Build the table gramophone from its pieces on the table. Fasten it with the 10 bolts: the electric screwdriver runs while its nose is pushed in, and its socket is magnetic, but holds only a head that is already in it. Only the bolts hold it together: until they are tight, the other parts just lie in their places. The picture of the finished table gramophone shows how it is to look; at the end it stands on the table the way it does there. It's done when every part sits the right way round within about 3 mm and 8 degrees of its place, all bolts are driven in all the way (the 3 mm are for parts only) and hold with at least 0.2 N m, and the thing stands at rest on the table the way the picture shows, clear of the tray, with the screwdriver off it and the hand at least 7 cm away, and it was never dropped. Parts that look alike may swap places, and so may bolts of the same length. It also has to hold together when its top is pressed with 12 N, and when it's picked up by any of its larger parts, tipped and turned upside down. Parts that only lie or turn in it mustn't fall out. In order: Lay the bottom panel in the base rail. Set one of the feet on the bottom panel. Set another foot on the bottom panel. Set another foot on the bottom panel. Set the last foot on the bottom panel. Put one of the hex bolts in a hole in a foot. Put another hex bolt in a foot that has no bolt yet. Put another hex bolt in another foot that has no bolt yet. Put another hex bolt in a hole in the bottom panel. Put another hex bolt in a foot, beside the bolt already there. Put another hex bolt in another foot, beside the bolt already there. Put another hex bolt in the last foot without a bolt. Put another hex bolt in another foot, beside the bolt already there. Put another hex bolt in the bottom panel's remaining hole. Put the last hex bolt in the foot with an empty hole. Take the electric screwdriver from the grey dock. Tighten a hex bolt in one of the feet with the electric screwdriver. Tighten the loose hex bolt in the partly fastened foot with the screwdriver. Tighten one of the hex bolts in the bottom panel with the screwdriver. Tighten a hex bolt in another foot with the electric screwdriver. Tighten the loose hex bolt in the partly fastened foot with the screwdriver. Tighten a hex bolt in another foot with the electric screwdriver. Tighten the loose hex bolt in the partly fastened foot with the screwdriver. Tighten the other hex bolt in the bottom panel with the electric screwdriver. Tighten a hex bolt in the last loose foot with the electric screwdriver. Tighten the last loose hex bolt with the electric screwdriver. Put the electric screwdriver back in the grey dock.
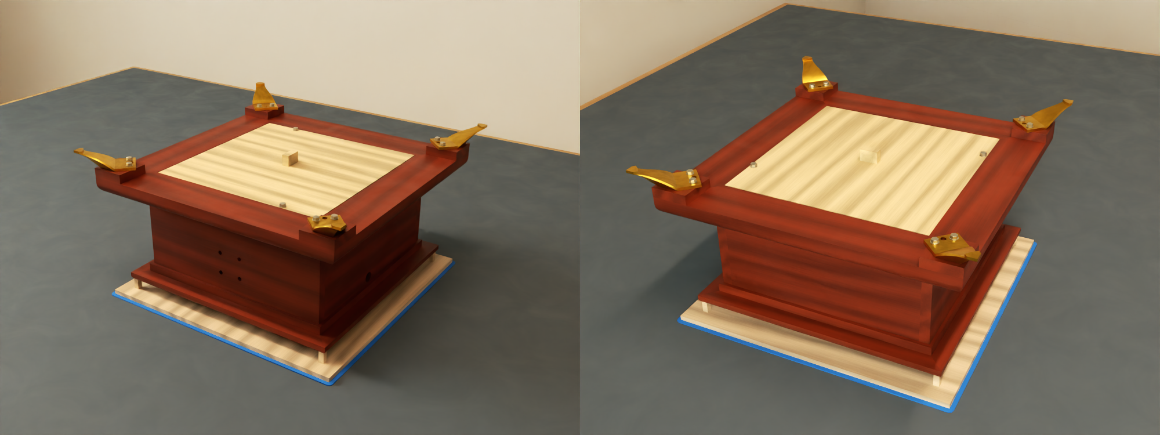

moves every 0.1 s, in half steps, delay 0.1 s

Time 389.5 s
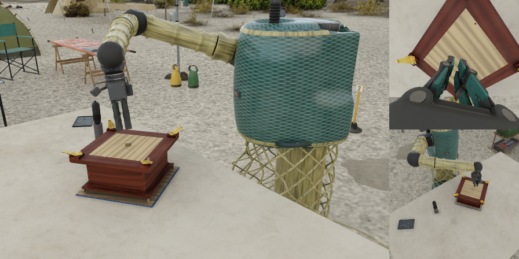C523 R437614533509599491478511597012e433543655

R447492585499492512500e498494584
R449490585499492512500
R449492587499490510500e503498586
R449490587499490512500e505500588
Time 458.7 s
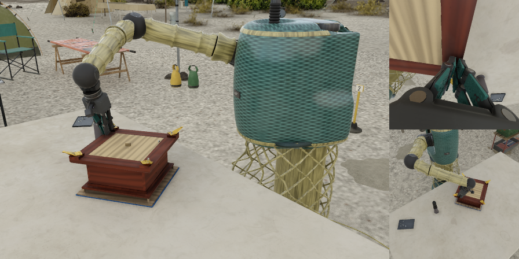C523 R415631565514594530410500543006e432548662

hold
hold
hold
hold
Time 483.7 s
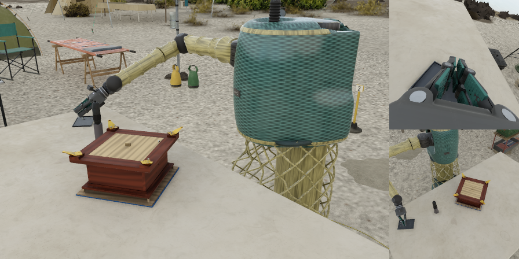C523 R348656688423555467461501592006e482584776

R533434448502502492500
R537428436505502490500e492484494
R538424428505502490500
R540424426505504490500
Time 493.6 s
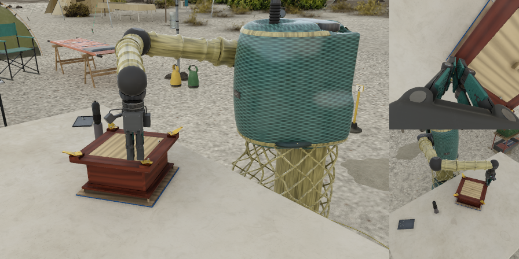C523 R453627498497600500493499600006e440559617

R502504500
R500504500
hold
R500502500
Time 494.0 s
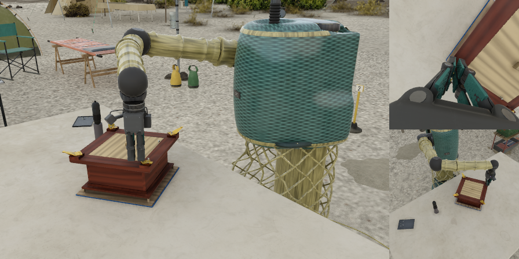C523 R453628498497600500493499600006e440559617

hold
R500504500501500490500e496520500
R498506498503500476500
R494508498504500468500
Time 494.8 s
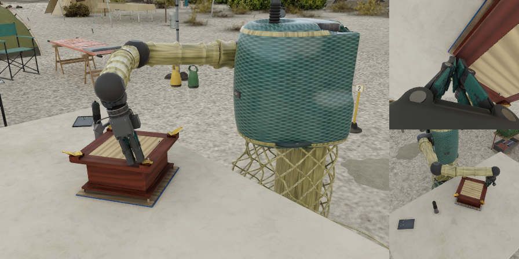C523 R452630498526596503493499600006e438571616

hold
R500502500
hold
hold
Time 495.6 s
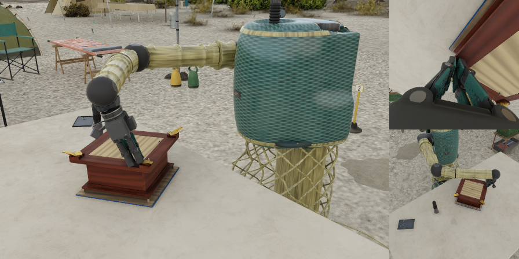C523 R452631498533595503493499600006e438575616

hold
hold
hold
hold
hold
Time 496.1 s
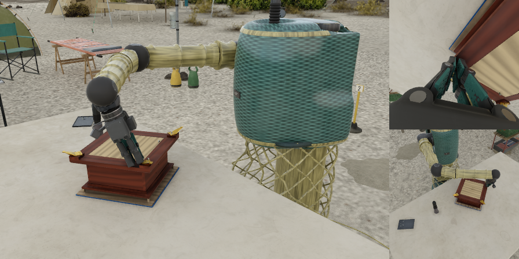C523 R452631498533595503493499600006e438575616

hold
hold
hold
hold
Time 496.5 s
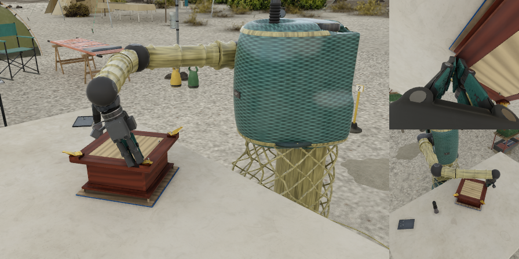C523 R452631498533595503493499600006e438575616

hold
hold
hold
hold
hold
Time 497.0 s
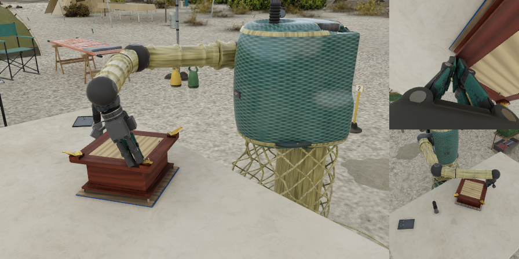C523 R452631498533595503493499600006e438575616

hold
hold
hold
hold
hold
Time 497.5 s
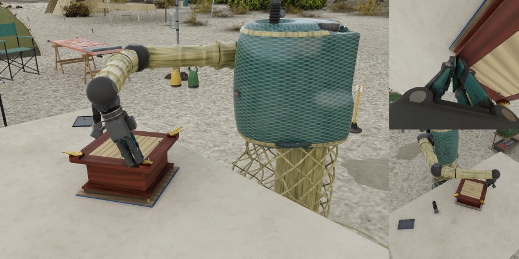C523 R452631498533595503493499600006e438575616

hold
hold
hold
hold
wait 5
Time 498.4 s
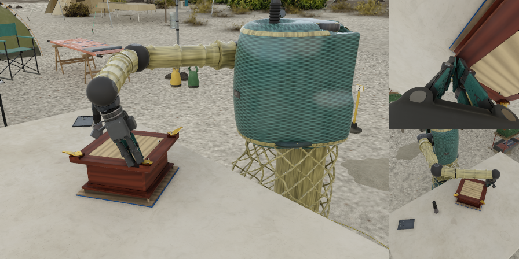C523 R452631498533595503493499600006e438575616

hold
hold
hold
hold
hold
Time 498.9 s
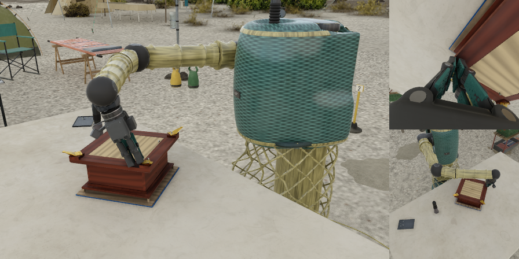C523 R452631498533595503493499600006e438575616

hold
hold
hold
hold
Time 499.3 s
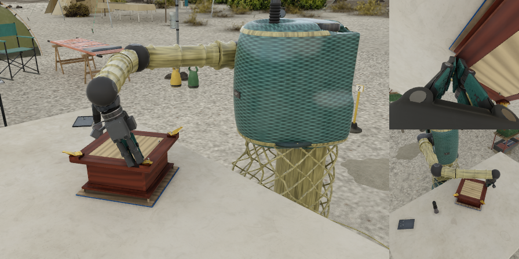C523 R452631498533595503493499600006e438575616

R500500500500500500515
R500500500500500500506
hold
hold
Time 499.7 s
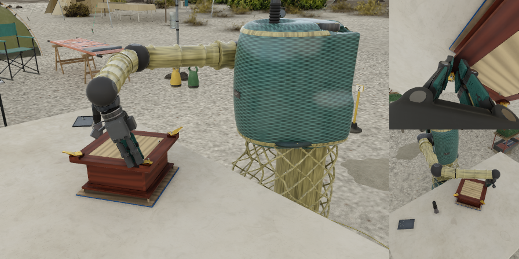C523 R452631498533594503493499600023e438575616

hold
hold
hold
hold
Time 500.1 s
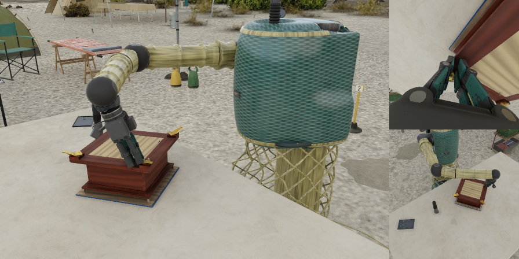C523 R452631498533595503493499600012e438575616

hold
hold
hold
hold
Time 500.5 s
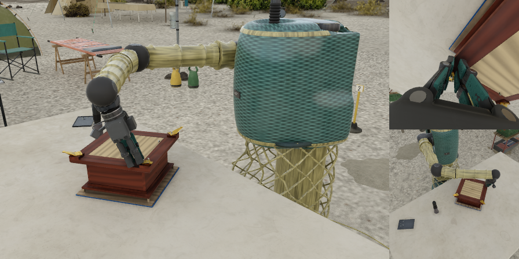C523 R452631498533595503493499600012e438575616

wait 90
R500490500
R500478500e500494500
R498462508500498502500
R491452520500494502500
R482450537500486504500e491472528
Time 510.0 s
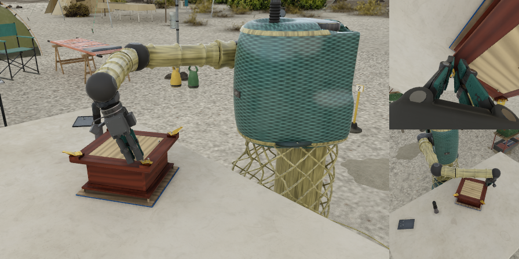C523 R451627498532595503492499600012e438573617

R475460553500480508500
R466474568497474510500e479480557
R458482582497468512500
R455490592497464512500e476486579
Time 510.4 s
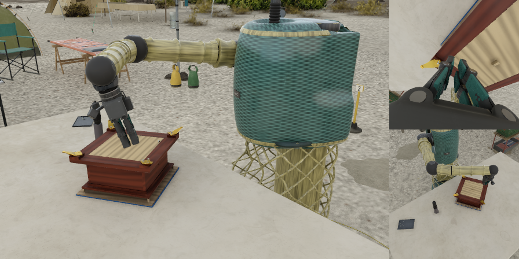C523 R446618509526596506478500598012e435567626

R459490594497464512500
R461490596495464512500e479490593
R461488594493466512500
R459492594493466510500e485496595
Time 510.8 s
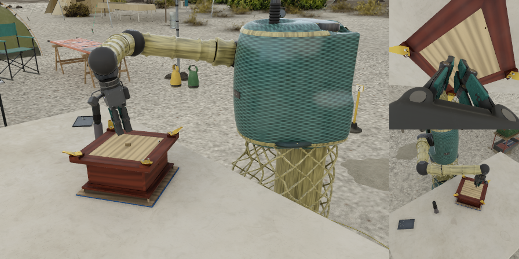C523 R437616530515599508453500588012e430563645

R459492590493464510500e487500595
R459494590493464510500e491504600
R457494594493466510500
R457494596492466508500e500506608
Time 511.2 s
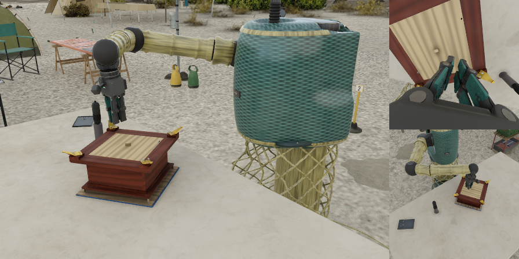C523 R429614550505600505432500573012e428563667

R457490596490464507500e504512612
R459490596490464507500e510514615
R459488598490466505500
R459488596490466505500e522516611
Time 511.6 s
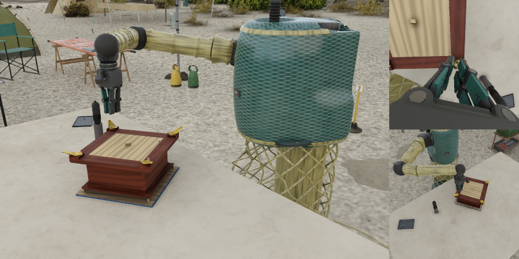C523 R420612571498600498415500553012e430565692

R455488596490466505500
R453490596490466503500e530522606
R455490596488464503500
R457494594488464501500e539526598
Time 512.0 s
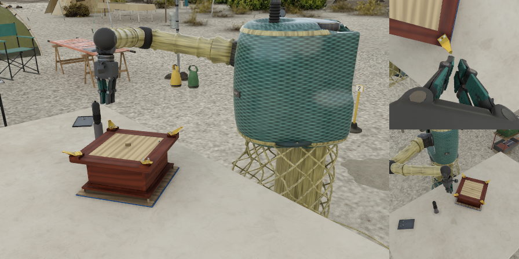C523 R411610592496599488404500529012e436568716

R455494596488466501500
R455496594488466499500e542526584
R455496592488464499500
R457502592488464499500e540526568
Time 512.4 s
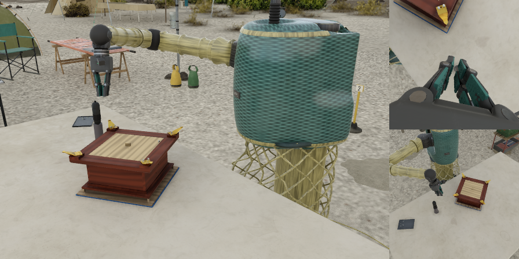C523 R401609613499598478400500503012e445573736

R457508594488466499500
R457514594488466497500
R457518592488466497500e532524546
R459528588488466495500
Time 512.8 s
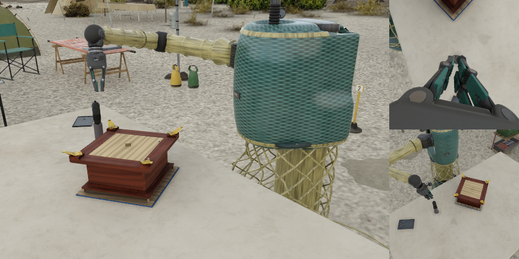C523 R392610634507595470403500477012e454578749

R457540588490468495500
R458550582490470495500e515528519
R458556578490470495500
R460562576492470494500
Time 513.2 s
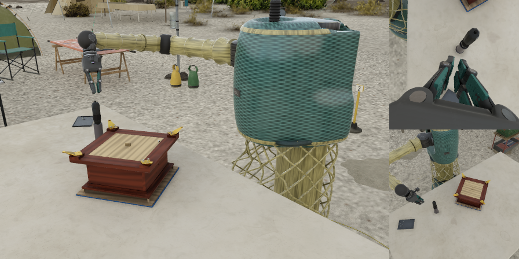C523 R383618653518592464411500454012e459583755

R460558576492472494500
R464562574492472494500e494526492
R464562572494472496500
R464564572494472494500
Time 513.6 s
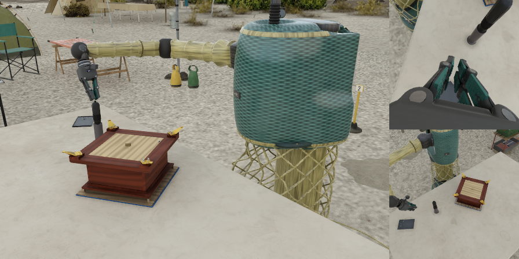C523 R375631670531588463423500436012e459588755

R464564572494472494500e479526471
R464564570496472494500
R464564568496472494500
R467560558498476494500
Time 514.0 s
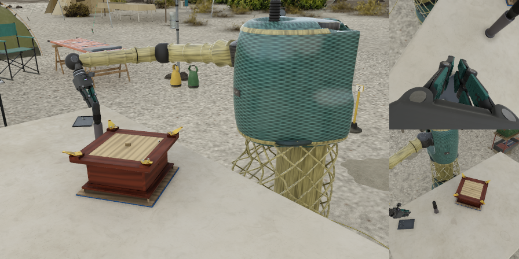C523 R367645686543584466438500421012e455593749

R471552549498480494500e470504456
R482542533500486496500
R489530517502492500500
R496518506
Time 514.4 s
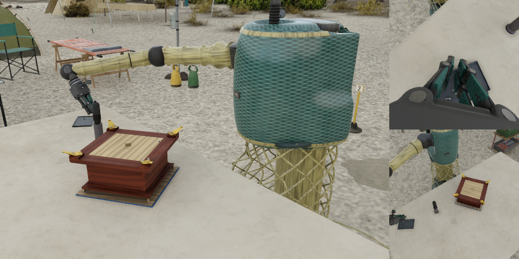C523 R361658698552580470451500413012e448596741

R500510500502498500500
hold
hold
hold
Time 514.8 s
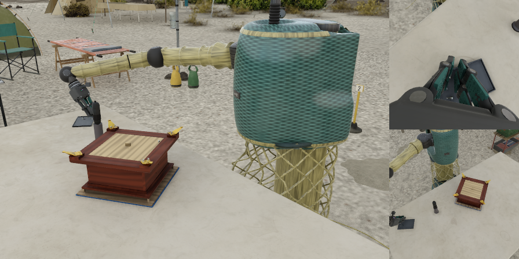C523 R361660698552581472452500412012e447597739

hold
hold
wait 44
R500502500498500498500
R500506500494500492500
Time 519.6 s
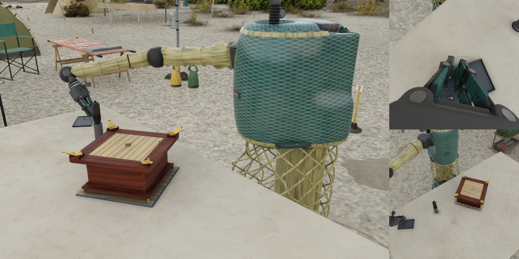C523 R361660698552581472452500412012e447596739

R500510500495500490500e485502473
R498510500495500488500
R500508500494498492500
R502512502
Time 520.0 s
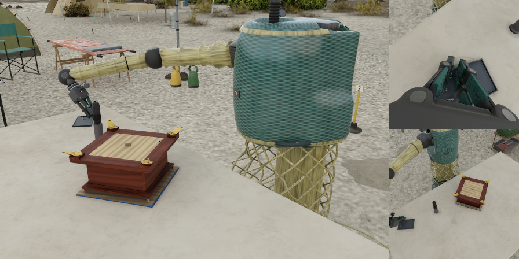C523 R360662699558576469452500412012e445597734

R502506500
R500504500
R500502498
hold
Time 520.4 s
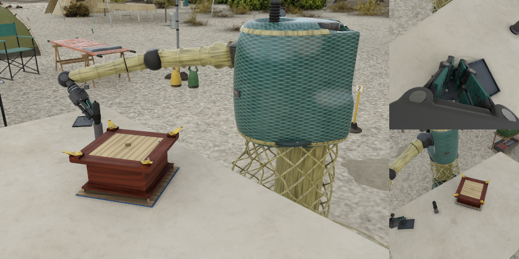C523 R360664699559574468453499412012e444599732

R502500498502500500488
hold
hold
hold
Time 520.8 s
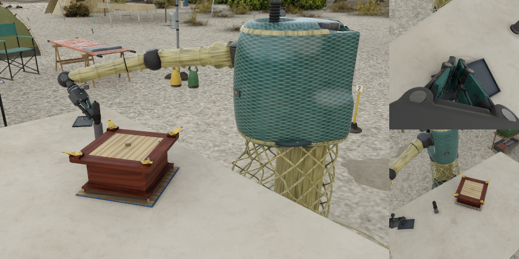C523 R360664699559575469453500412006e444599732

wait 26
R500498498
R500486498e498486502
R502470496
R505454486500500502500
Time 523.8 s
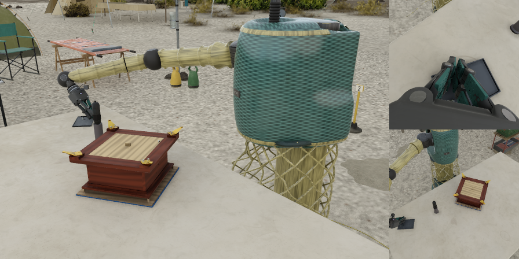C523 R360663699559574469453500412006e444597732

R507446474500498504500e505456514
R510444460502498504500
R515442449504498506500
R521440435506496508500
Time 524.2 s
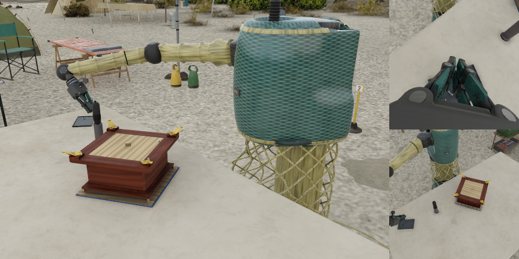C523 R361653694557576470454500411006e445589735

R522432425503496510500
R524430419503496510500
R524428419503496510500
R522430419503496510500
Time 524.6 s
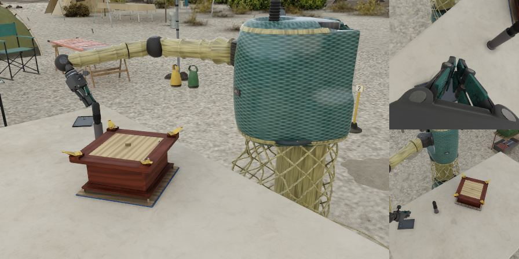C523 R366639679553581475457500410006e446581739

R522434421503496510500
R522436421505496510500e493472486
R524436421505494510500
R526436419503494510500
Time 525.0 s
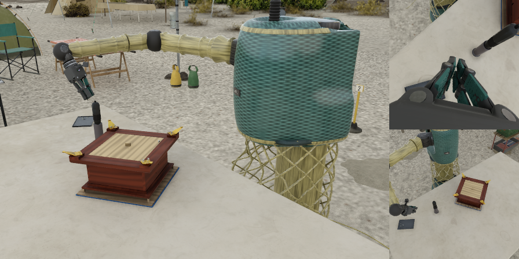C523 R370625662546586480460500408006e446574737

R526440415503496510500
R527448411503496512500e488474467
R527460407505494512500
R529472403505494512500
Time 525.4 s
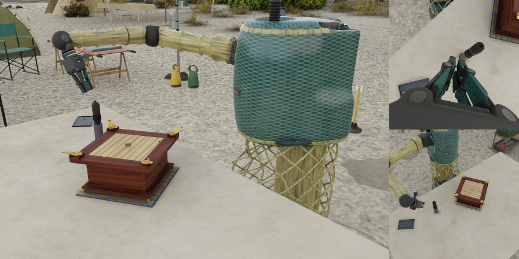C523 R375613643539591485463500407006e443567731

R529480401503494514500e480480457
R531494402503494514500
R529502401503494514500e481488449
R529508399503494514500
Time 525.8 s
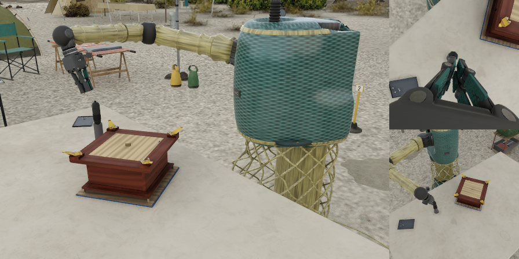C523 R381608622531595490468501405006e439562721

R531506400503494514500e481488441
R531504402503494516500
R531506402503494516500e483488435
R531506400503494514500
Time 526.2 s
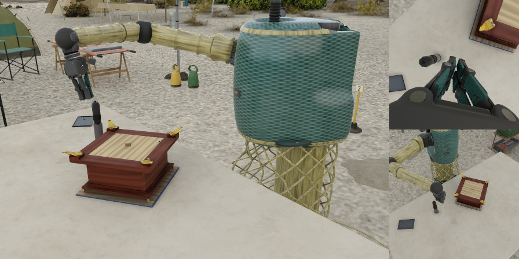C523 R387610601521598495472501404006e434559708

R533508398503494514500e486488423
R531506398503494516500
R529508399503494516500e490490421
R529508401501494516500
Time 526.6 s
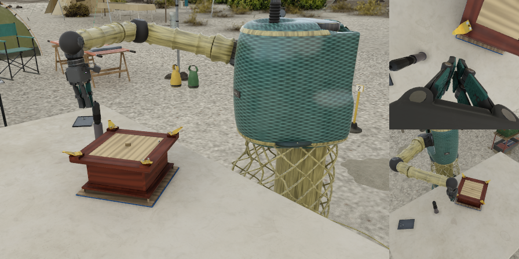C523 R394612579510599499477501403006e431556691

R531510402501494514500e494490418
R531508402501494514500
R529508399501494516500e503490410
R529508401501494516500
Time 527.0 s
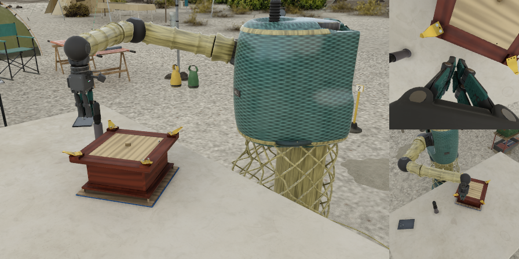C523 R399614557499600501481501402006e430553673

R531506402501494516500e509492408
R531506400501494516500
R531512398501494516500e517494403
R529516401501494516500
